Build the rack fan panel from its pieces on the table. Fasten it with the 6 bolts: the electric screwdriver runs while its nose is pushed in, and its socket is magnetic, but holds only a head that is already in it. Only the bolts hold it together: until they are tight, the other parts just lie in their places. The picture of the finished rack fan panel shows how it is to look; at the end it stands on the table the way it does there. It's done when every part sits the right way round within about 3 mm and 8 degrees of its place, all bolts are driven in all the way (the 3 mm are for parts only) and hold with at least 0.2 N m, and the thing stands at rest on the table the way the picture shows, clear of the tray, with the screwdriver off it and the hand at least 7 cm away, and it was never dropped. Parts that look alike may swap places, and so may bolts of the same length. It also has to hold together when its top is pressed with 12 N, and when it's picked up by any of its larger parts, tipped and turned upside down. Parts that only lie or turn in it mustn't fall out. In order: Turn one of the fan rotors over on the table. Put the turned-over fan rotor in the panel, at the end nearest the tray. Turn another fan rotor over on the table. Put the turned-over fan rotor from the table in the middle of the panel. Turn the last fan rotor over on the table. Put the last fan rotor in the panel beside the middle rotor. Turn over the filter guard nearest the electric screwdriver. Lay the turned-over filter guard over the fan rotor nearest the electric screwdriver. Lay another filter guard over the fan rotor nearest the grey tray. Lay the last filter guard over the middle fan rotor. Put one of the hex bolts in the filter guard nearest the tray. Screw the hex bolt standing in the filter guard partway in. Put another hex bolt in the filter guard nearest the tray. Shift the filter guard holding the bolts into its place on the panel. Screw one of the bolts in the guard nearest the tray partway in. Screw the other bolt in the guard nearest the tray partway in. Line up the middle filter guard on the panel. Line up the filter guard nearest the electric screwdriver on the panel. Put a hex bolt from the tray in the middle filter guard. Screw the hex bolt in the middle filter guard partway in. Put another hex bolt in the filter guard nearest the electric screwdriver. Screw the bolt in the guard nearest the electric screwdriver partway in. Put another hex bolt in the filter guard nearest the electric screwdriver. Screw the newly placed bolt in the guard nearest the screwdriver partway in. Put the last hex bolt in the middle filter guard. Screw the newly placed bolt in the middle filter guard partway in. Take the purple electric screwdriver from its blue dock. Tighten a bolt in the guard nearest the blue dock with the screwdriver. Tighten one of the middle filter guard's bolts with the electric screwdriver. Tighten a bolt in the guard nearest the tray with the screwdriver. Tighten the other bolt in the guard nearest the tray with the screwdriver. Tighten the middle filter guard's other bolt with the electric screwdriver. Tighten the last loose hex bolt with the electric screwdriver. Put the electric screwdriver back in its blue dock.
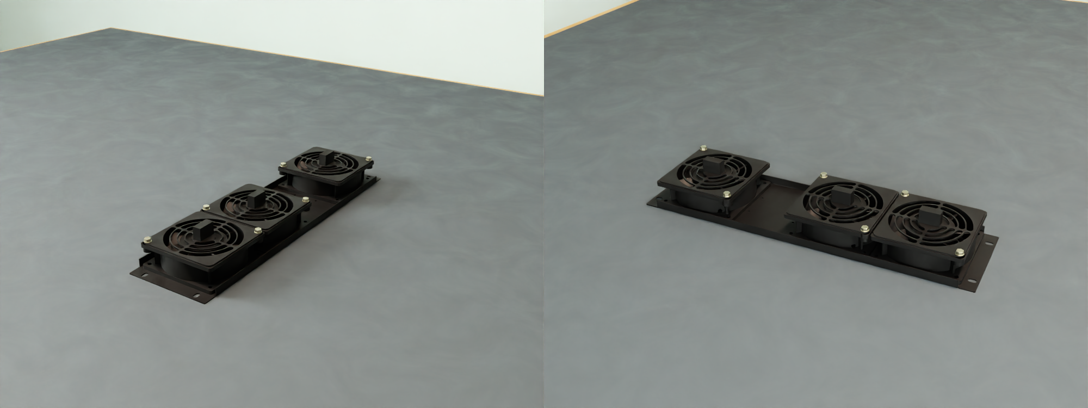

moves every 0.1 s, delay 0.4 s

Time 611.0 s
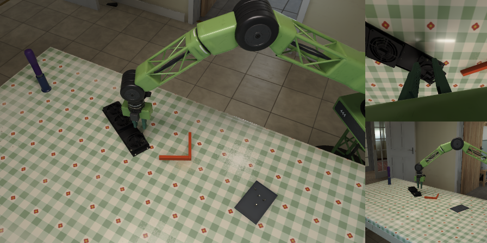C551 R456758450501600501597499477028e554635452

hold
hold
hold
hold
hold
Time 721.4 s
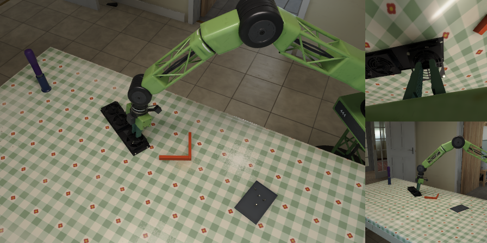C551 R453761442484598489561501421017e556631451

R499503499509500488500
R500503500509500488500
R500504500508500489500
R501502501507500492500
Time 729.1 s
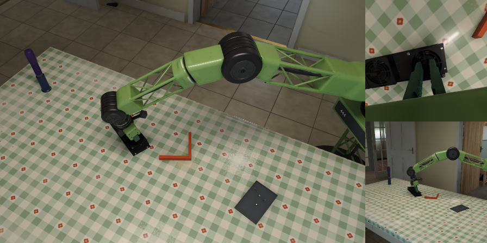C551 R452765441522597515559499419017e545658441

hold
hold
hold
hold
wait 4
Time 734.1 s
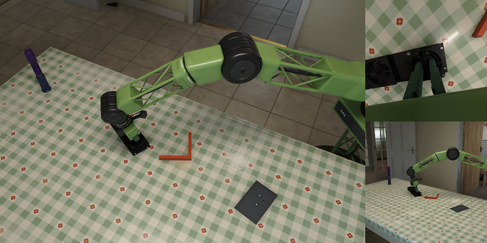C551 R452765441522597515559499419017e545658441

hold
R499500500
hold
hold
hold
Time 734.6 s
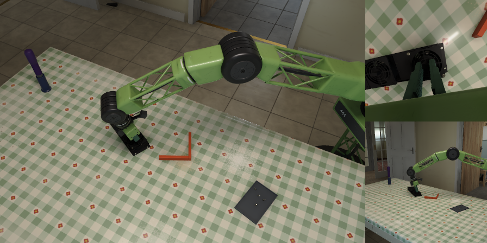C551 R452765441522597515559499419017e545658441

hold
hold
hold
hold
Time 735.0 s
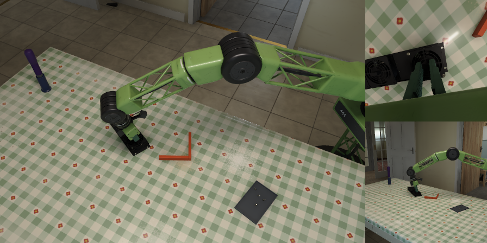C551 R452765441522597515559499419017e545658441

hold
hold
hold
hold
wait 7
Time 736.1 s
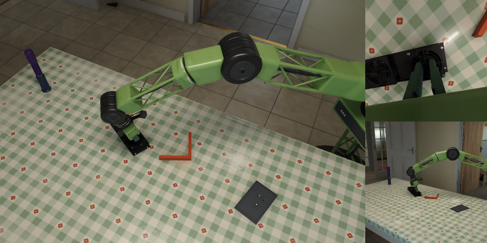C551 R452765441522597515559499419017e545658441

hold
hold
hold
hold
hold
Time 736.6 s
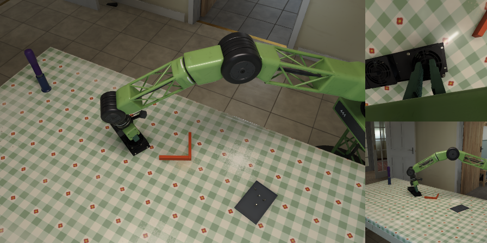C551 R452765441522597515559499419017e545658441

hold
hold
hold
hold
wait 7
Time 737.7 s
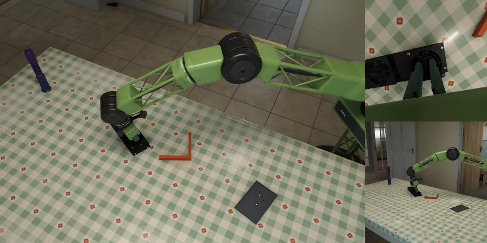C551 R452765441522597515559499419017e545658441

hold
hold
hold
hold
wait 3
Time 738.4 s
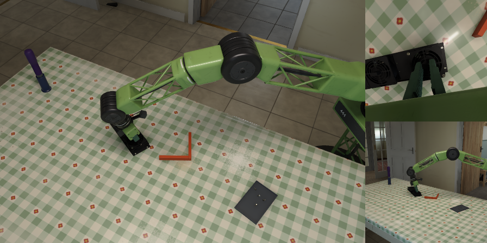C551 R452765441522597515559499419017e545658441

hold
hold
hold
hold
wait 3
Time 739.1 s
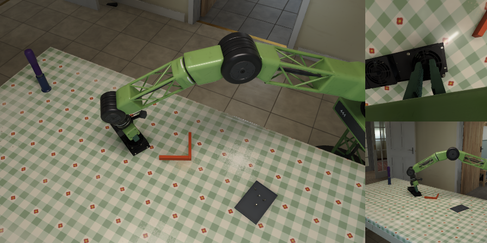C551 R452765441522597515559499419017e545658441

hold
hold
hold
hold
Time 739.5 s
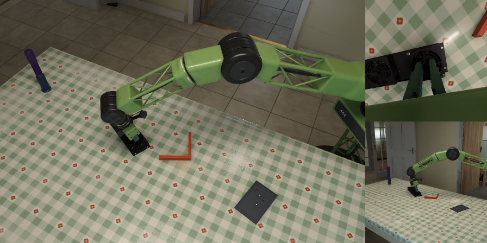C551 R452765441522597515559499419017e545658441

hold
hold
hold
hold
hold
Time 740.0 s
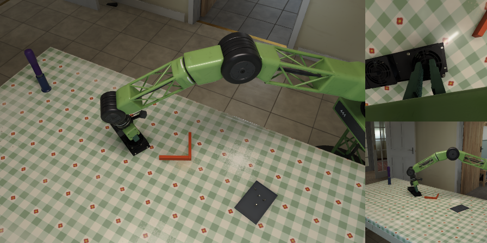C551 R452765441522597515559499419017e545658441

R500501500
R500501501
R500501501
R500501500
hold
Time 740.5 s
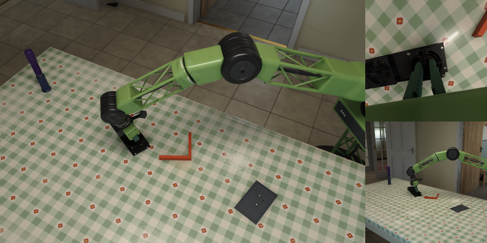C551 R452765441522597515559499419017e545658441

hold
R500501500
hold
hold
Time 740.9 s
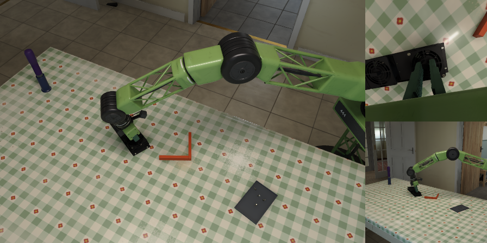C551 R452765441522597515559499419017e545659441

R499500500
hold
hold
hold
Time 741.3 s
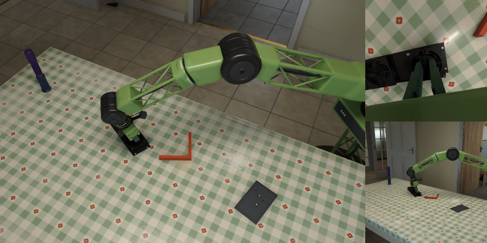C551 R452766441522597515559499419017e544659441

hold
hold
hold
hold
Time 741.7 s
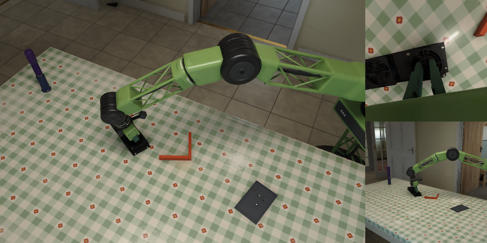C551 R452766441522597515559499419017e544659441

hold
hold
hold
hold
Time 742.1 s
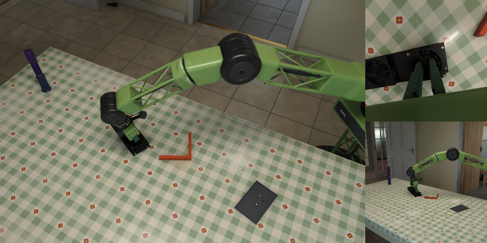C551 R452766441522597515559499419017e544659441

hold
hold
hold
hold
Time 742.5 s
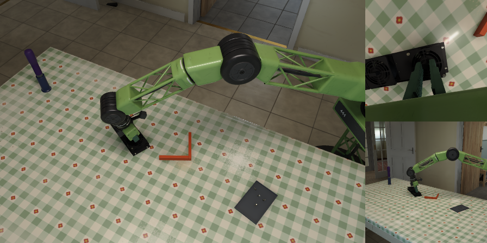C551 R452766441522597515559499419017e544659441

hold
hold
hold
hold
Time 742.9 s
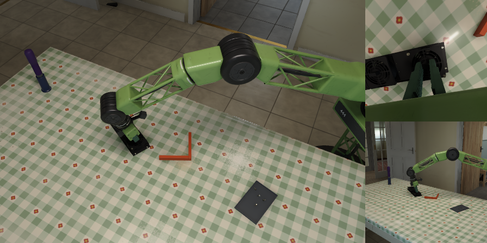C551 R452766441522597515559499419017e544659441

hold
hold
hold
hold
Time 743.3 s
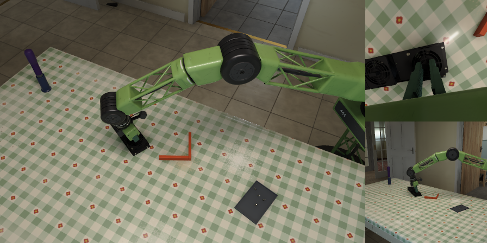C551 R452766441522597515559499419017e544659441

hold
hold
hold
hold
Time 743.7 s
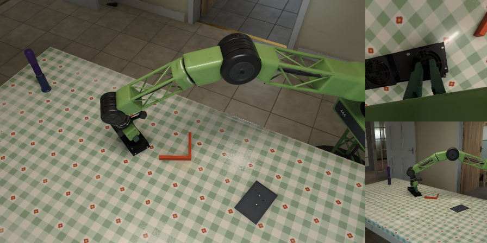C551 R452766441522597515559499419017e544659441

hold
hold
hold
hold
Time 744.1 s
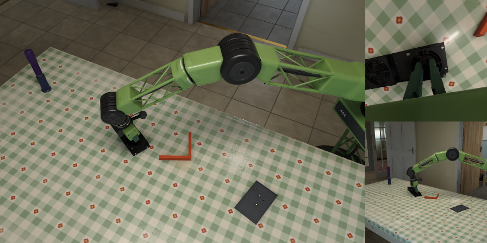C551 R452766441522597515559499419017e544659441

hold
hold
hold
hold
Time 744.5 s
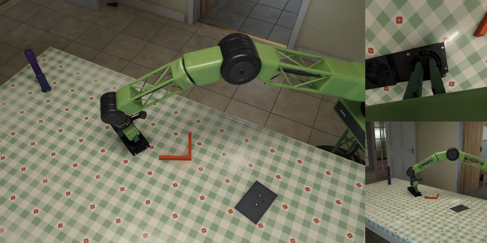C551 R452766441522597515559499419017e544659441

hold
hold
hold
hold
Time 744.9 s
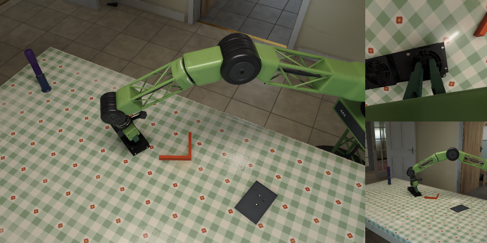C551 R452766441522597515559499419017e544659441

hold
hold
hold
hold
